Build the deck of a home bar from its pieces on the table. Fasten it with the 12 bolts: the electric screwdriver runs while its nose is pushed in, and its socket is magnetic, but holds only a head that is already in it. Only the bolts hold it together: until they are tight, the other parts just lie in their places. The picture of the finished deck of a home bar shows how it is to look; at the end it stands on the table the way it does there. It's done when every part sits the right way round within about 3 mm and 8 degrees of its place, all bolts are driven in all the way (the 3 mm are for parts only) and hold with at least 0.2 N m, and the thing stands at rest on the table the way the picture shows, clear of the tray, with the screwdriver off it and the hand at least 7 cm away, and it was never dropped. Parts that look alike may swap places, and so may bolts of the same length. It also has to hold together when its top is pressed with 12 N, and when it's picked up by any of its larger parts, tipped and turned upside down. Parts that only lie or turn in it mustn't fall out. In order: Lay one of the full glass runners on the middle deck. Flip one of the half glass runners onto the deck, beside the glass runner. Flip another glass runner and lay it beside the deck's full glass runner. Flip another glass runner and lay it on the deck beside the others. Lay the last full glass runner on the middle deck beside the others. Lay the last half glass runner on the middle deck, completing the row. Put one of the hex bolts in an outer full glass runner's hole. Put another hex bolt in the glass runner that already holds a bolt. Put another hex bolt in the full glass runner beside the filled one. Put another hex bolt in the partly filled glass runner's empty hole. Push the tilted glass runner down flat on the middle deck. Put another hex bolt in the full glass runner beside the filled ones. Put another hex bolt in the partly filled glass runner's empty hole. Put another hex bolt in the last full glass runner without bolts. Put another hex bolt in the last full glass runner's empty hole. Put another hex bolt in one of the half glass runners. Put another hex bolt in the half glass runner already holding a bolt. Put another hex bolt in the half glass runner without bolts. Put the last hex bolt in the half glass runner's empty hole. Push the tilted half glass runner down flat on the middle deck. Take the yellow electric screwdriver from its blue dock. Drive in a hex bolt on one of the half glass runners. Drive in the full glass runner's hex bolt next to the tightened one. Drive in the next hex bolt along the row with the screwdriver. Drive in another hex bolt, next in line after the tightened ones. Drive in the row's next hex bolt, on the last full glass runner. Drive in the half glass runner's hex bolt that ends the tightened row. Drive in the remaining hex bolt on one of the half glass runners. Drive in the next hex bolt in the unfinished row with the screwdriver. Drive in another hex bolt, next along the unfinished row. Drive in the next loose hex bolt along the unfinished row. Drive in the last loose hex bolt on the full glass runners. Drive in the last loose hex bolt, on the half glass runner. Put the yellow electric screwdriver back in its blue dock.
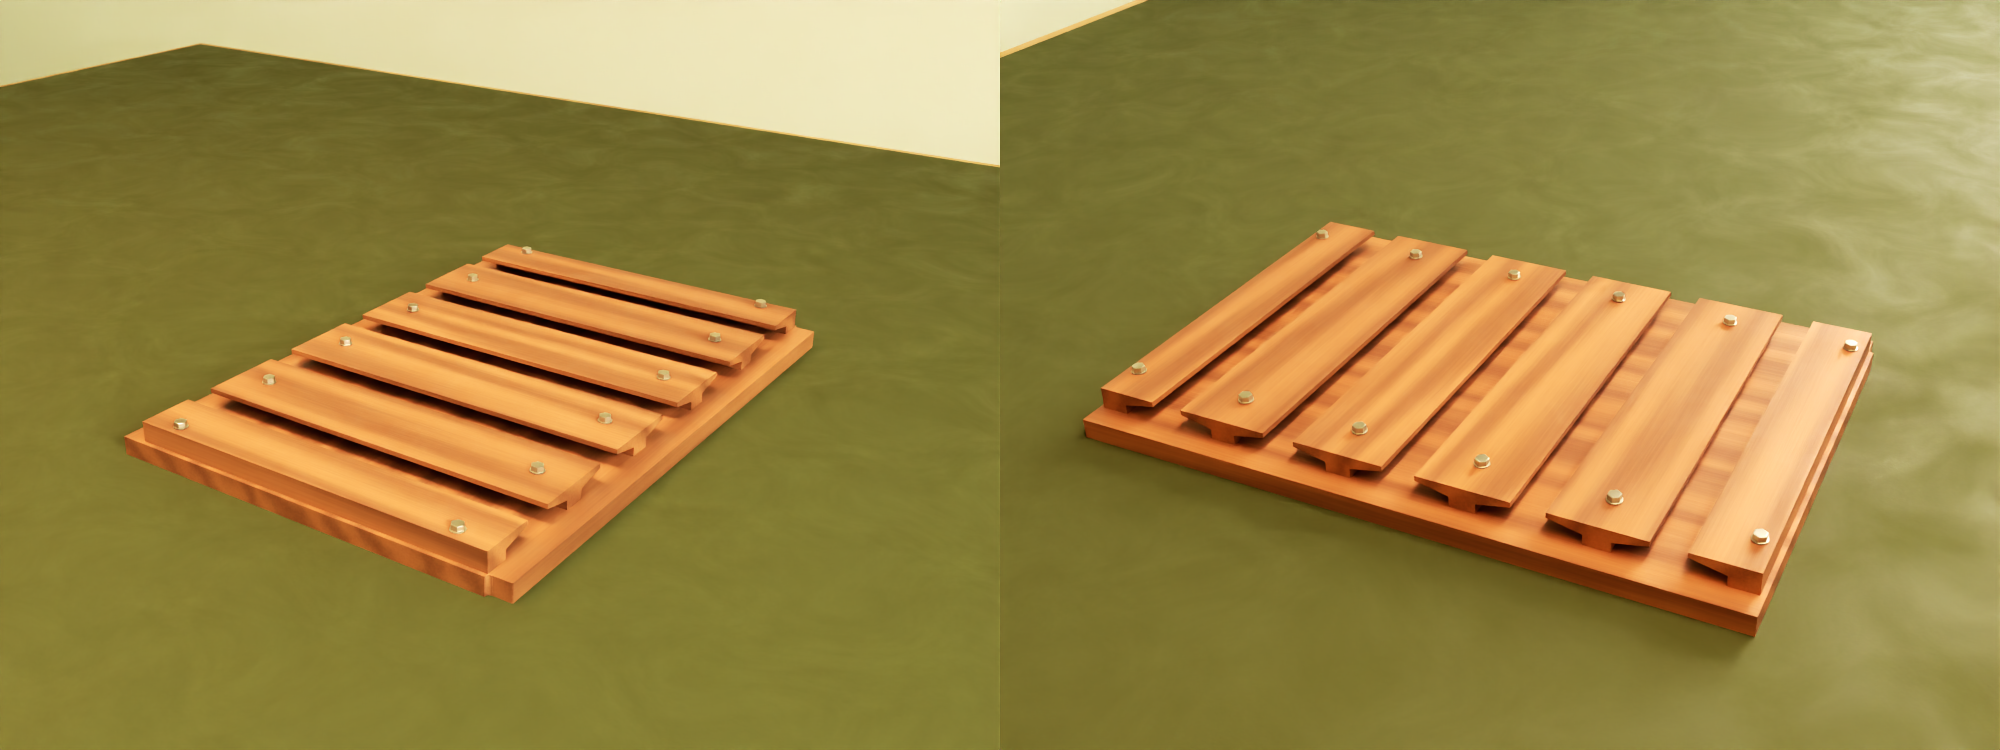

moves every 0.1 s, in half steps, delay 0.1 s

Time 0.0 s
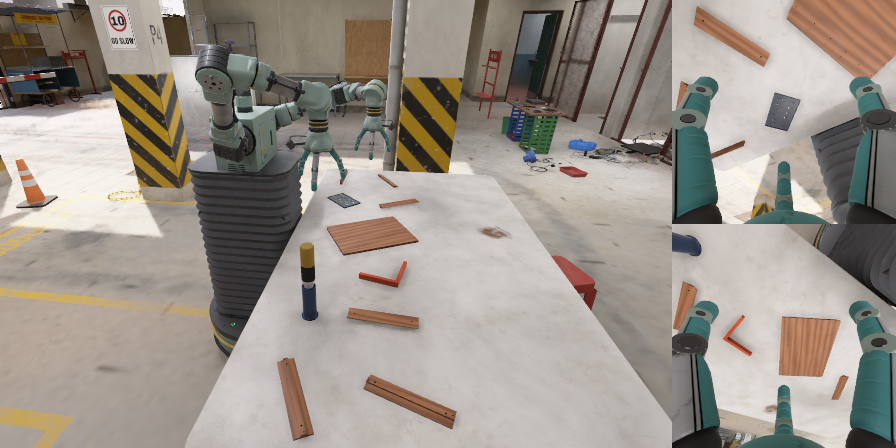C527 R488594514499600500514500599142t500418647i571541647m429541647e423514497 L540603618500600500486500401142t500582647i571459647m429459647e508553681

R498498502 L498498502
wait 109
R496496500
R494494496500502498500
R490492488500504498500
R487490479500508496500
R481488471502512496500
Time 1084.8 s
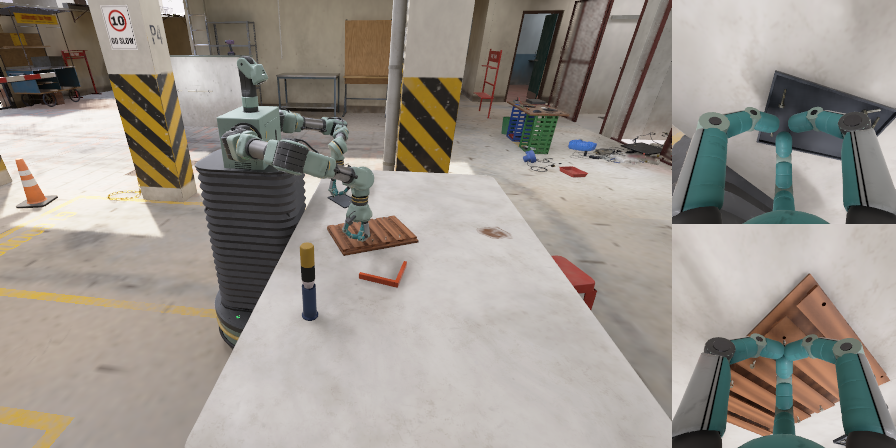C527 R522662533499600500444500583000t500491632i507505631m493504631e468573500 L503668655500600500599500485012t500514633i512493633m488493633e502601724

hold
hold
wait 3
Ri497497497
hold
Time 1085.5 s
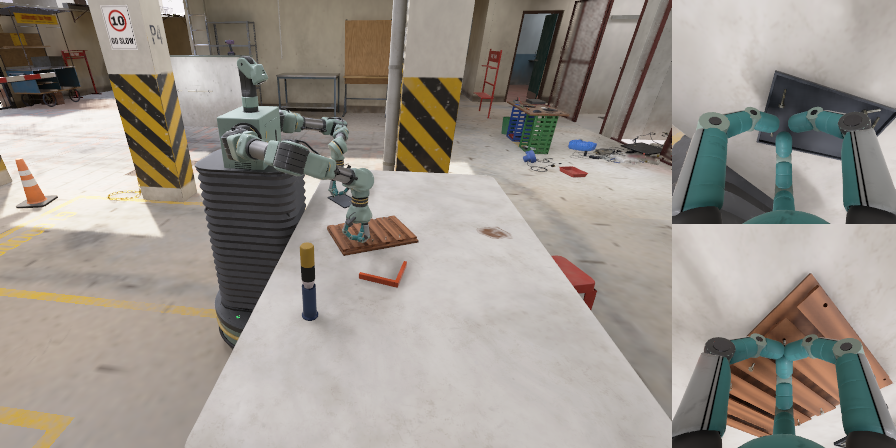C527 R522663534499600500444500583000t500491632i507505631m494504631e468574500 L503668655500600500599500485012t500514633i512493633m488493633e502601724

R498498500
R498500500
R498504500
Ri497496497
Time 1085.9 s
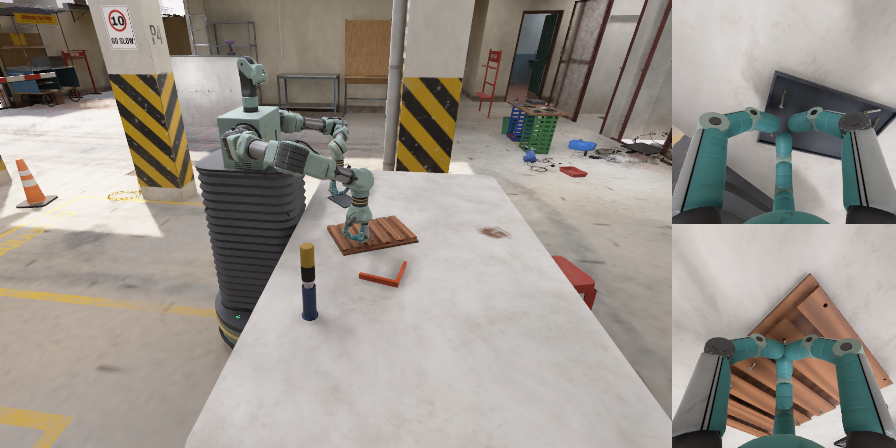C527 R522664534499600500444500583000t500491632i507505631m494504631e468574500 L503668655500600500599500485012t500514633i512493633m488493633e502601724

Rm503499498
hold
Rt500502499
hold
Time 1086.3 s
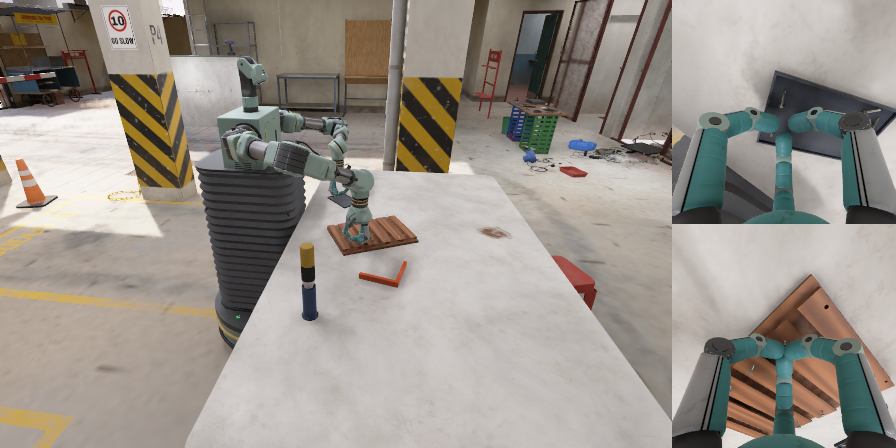C527 R522664533499600500444500583000t500491632i507504631m494504631e468574500 L503668655500600500599500485012t500514633i512493633m488493633e502601724

hold
Ri497497497
Rt500501499i498497498
Rt500501500i499499499m501500499
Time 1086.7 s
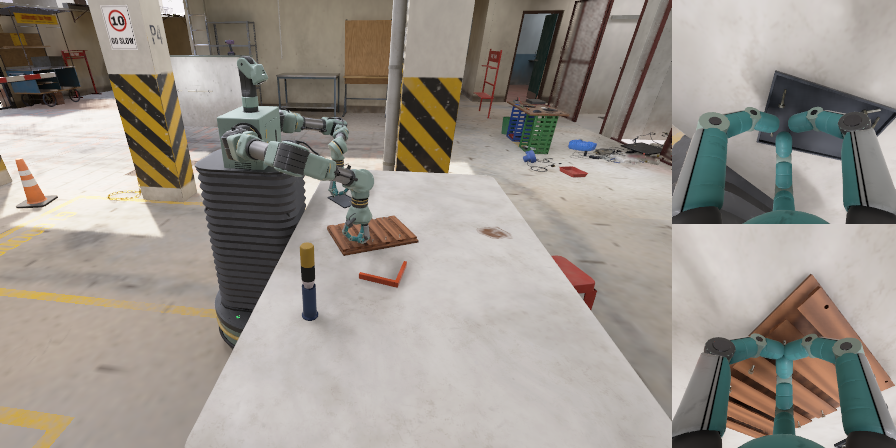C527 R522664533499600500444500583000t500491632i507504631m494504631e468574500 L503668655500600500599500485012t500514633i512493633m488493633e502601724

Rt500499500i501500500m499500500
Ri501500500
hold
Rt500499500i501501500m499501500
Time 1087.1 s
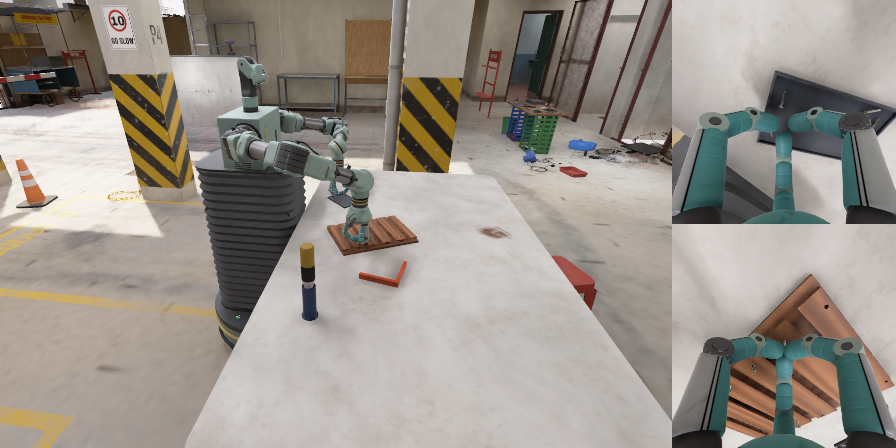C527 R522664533499600500444500583002t500491632i508505631m493504631e468574500 L503668655500600500599500485012t500514633i512493633m488493633e502601724

Rt500498500i502502500m498502500
Rt500495500i504502500m496503500
Ri504502501m496502501
Rm496501501
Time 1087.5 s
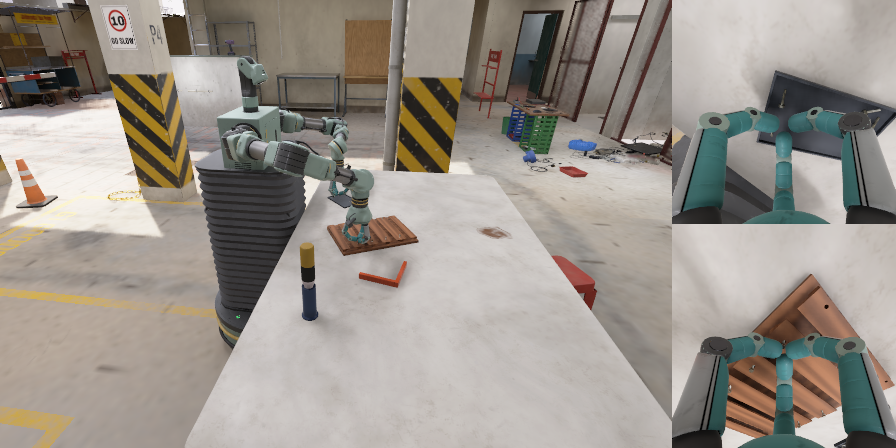C527 R522664533499600500444500583006t500488632i510506631m491506631e468574500 L503668655500600500599500485012t500514633i512493633m488493633e502601724

Rm498501501
hold
Rt500500501
Ri501500501
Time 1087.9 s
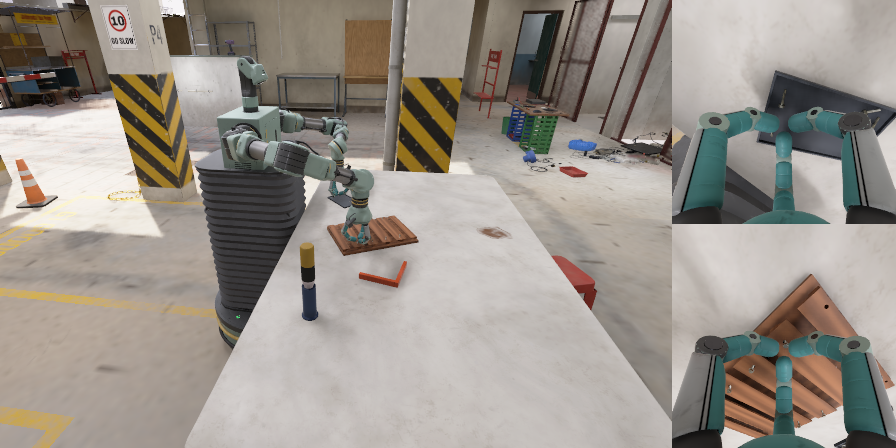C527 R522664533499600500444500583012t500485632i512507632m488507632e468574500 L503668655500600500599500485012t500514633i512493633m488493633e502601724

hold
hold
hold
hold
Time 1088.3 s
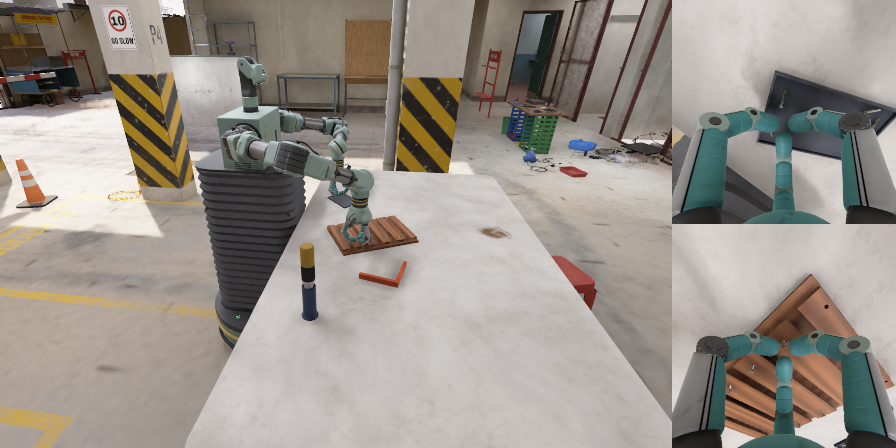C527 R522664533499600500444500583013t500485633i513507633m488507632e468574500 L503668655500600500599500485012t500514633i512493633m488493633e502601724

hold
hold
hold
hold
